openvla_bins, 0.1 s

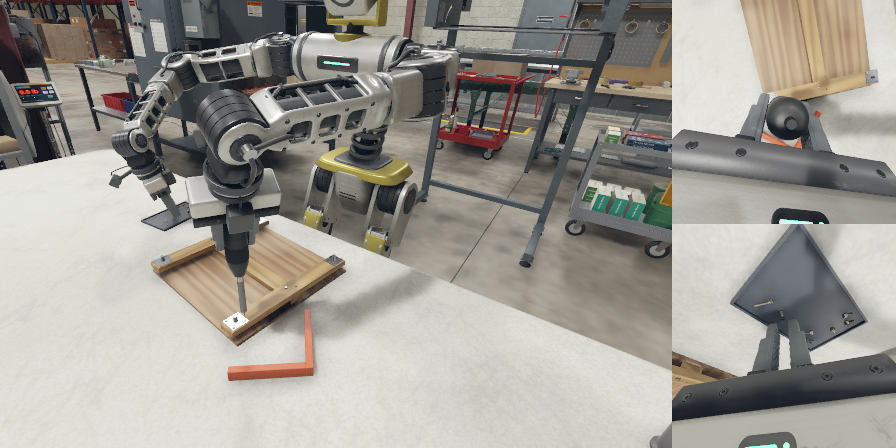R -444 -36 960, 23 77 60, -48 -44 76, 13. L -154 22 531, -22 59 78, 91 -17 38, 36. Base. Camera 481, 4 -87 -48

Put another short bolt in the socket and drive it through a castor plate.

128 129 128 128 128 128 29 128 129 129 128 128 128 60 128 128 128
